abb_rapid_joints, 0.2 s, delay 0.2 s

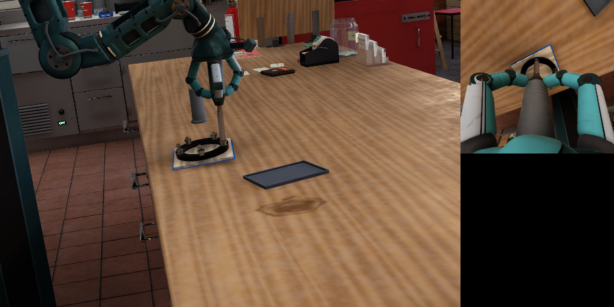R joints -22 5 111 25 -81 152, 407 196 900, -2 7 -100, -56 -83 -4, 25, tips 0 -23 136, 17 10 136, -17 10 136. Torso joints 744. Base. Camera 995 -1219 1194, -36 89 -27, 93 35 -11
MoveAbsJ [-22.4,5.5,111.2,24.6,-81.5,151.6], vmax, fine, tool0;
g_MoveTo 25.0;
Set_thumb [0.0,-22.9,135.5];
Set_index [17.2,9.9,135.9];
Set_middle [-17.0,9.8,135.6];
Set_torso [743.7];
Set_base [0.0,0.0,0.0];

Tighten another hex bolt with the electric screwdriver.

MoveAbsJ [-22.3,5.6,111.4,24.8,-82.0,151.8], vmax, fine, tool0;
g_MoveTo 10.1;
Set_thumb [0.0,-9.3,125.4];
Set_index [-4.9,0.9,118.9];
Set_middle [3.9,6.9,122.6];
